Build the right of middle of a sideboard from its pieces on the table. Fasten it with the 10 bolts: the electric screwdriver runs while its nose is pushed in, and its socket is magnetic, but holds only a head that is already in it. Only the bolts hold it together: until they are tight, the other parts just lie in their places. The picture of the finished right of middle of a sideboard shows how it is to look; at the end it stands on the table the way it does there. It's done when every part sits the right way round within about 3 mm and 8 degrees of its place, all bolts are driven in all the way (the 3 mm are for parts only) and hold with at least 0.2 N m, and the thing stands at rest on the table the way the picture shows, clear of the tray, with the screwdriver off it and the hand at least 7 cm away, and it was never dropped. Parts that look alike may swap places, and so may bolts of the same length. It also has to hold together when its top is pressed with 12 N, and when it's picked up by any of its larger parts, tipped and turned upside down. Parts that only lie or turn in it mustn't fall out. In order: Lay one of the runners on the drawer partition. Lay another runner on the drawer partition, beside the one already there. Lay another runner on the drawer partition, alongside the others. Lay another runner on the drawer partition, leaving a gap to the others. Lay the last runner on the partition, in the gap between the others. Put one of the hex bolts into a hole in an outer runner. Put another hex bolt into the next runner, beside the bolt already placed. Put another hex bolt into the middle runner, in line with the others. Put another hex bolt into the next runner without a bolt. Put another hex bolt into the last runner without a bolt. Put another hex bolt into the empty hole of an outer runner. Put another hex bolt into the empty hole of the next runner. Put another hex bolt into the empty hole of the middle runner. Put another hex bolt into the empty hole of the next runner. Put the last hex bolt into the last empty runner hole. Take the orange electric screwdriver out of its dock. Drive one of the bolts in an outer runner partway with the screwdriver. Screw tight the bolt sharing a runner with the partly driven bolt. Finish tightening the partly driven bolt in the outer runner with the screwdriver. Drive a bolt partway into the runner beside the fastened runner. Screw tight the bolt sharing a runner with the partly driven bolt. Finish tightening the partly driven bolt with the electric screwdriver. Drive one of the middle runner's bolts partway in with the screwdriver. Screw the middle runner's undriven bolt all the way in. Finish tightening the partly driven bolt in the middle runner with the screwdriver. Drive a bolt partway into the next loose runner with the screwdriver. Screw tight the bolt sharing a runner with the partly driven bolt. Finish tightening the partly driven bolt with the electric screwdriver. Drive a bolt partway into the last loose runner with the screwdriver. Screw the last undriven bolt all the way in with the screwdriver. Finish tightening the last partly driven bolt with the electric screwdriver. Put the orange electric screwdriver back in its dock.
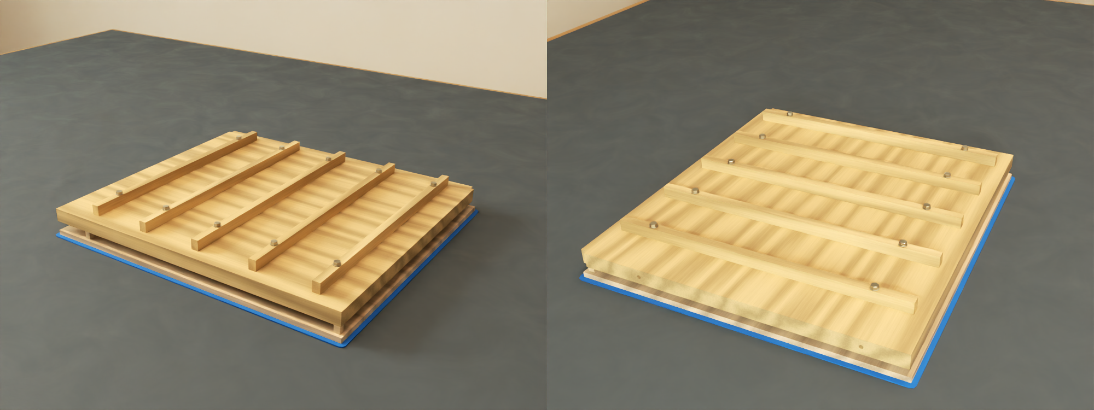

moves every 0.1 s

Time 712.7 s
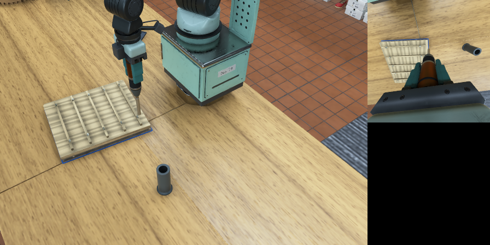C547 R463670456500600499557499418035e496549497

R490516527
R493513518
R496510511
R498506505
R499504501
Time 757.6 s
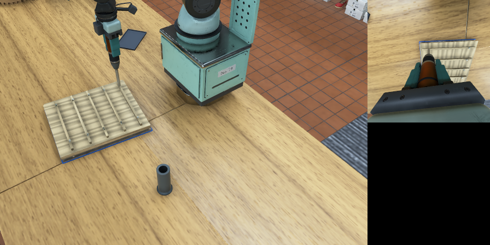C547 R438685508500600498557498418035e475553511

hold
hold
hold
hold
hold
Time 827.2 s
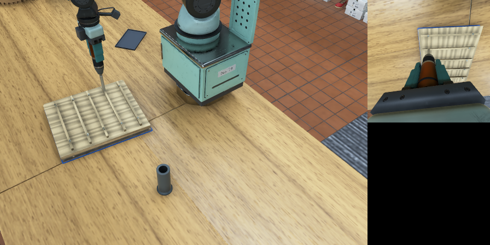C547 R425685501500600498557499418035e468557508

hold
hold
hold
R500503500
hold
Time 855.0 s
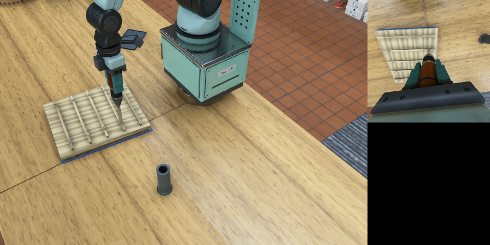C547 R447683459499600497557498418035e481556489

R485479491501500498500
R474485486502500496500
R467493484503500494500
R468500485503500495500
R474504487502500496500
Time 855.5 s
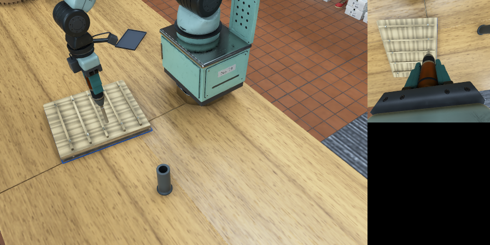C547 R432678452507600501557497418035e474560486

R484508492
R492509496500500499500
R497507498
R499503499
hold
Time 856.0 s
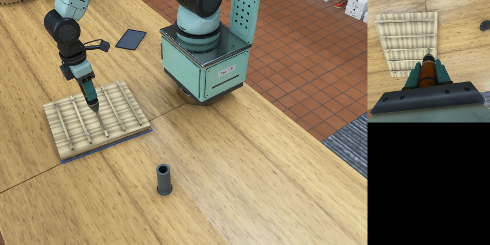C547 R429682450509600502557496418035e468565483

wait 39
R499500501
R499500502499500499500
R499500502
hold
hold
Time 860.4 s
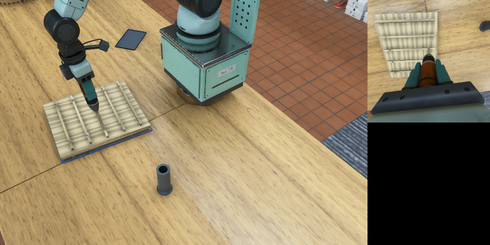C547 R428682451510600501557495418035e467565484

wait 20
R500499499
R501499499501500501500
R502499499
R501498499
hold
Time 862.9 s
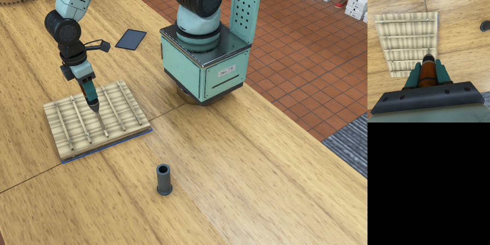C547 R429682451509600502557496418035e468565483

hold
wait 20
R500501500
R500502500
R500502500
R500501500500501500500
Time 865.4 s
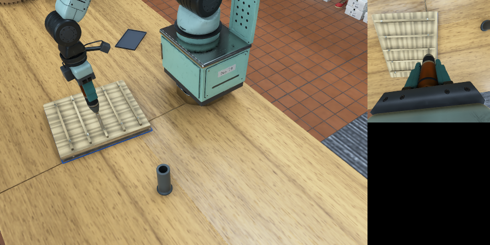C547 R429683451509600502557496418035e468565483

R500500500501513500500
R501499500502527502500
R503499500503533503500
R504499501502534503500
R504499501501535503500
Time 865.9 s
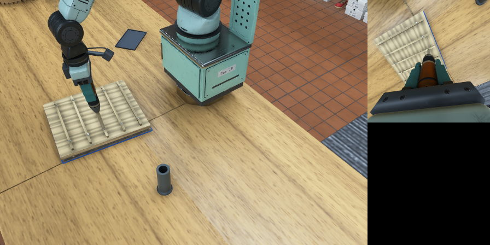C547 R430683451507600502515501401035e472564480

R504499501501534503500
R505499501501535503500
R505499501500535503500
R504499501500535503500
R503499501500534503500
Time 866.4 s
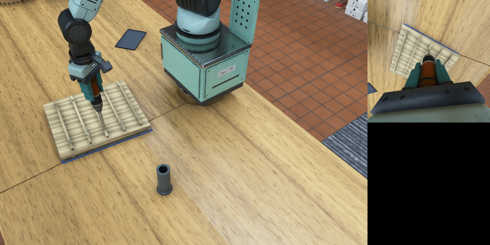C547 R432683451501600500451501413035e479563476

R502499501500534502500e513501490
R502499500500533501500
R501499500500521501500
hold
R500499500500501500500
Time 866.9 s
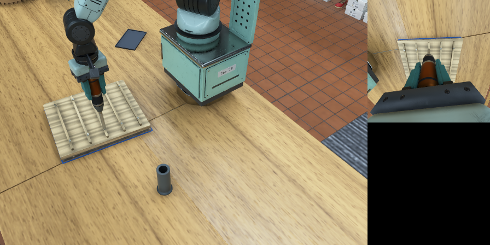C547 R433683451499600500418500443035e483563473

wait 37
R500500500
hold
R500502500
hold
R500503500
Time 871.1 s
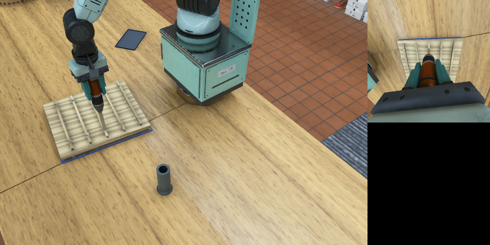C547 R433683451500600500418500442035e483563472

R500503500
R500504500
hold
hold
hold
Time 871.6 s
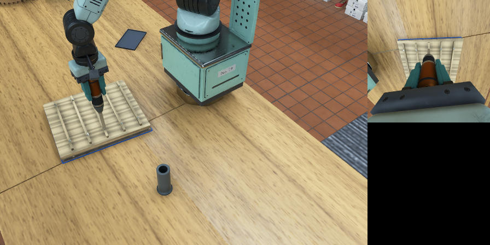C547 R433684451500600500418500443035e482564472

R500503500
hold
R500503500
hold
hold
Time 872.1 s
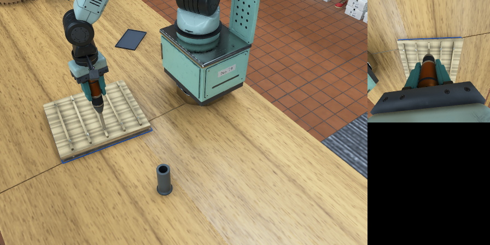C547 R433684451500600500418500442035e482564472

hold
R501503500
hold
hold
R500503500
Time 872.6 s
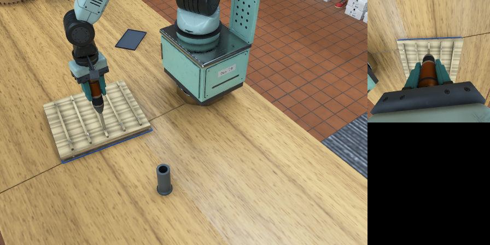C547 R433684451500600500418500442035e482564472

hold
hold
hold
hold
R500503500
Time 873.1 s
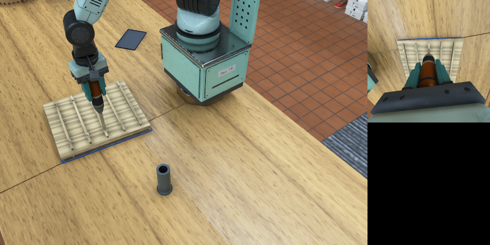C547 R433684451500600500418500442035e482564472

hold
hold
R501503500
hold
hold
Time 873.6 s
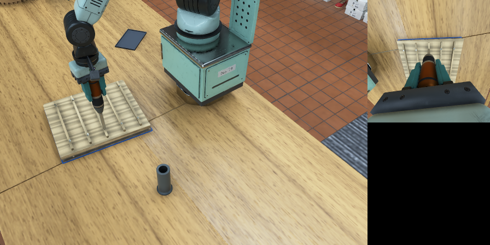C547 R433685451500600500418500443035e482564472

hold
hold
hold
hold
hold
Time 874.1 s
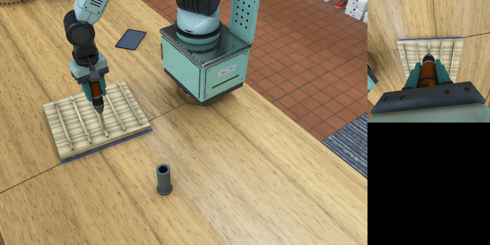C547 R433685451500600500418500443035e482564472

hold
hold
hold
hold
hold
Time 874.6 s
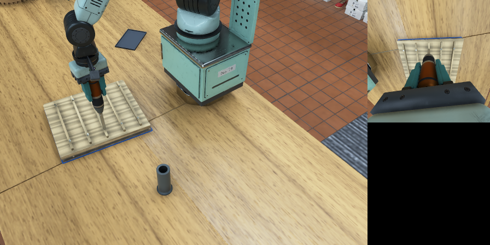C547 R433685451500600500418500443035e482564472

hold
hold
hold
hold
hold
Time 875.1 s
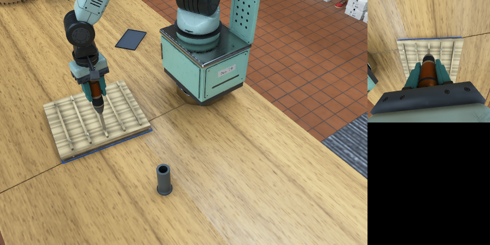C547 R433685451500600500418500443035e482564472

hold
hold
hold
hold
hold
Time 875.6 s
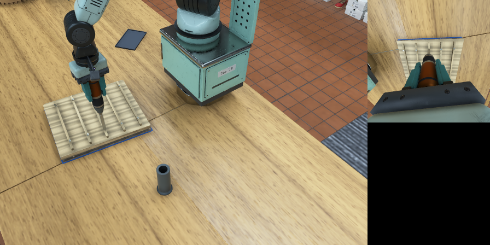C547 R433685451500600500418500442035e482564472

hold
hold
hold
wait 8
R500499500
R500493501
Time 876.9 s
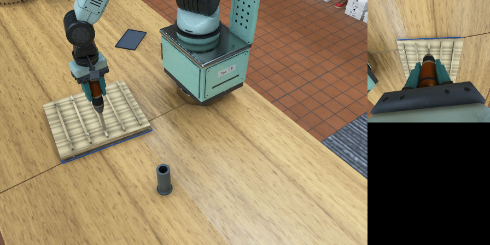C547 R433684451500600500418500443035e482564472

R499486504
R496479508
R491479518499500501500
R486485531
R483490539498500501500
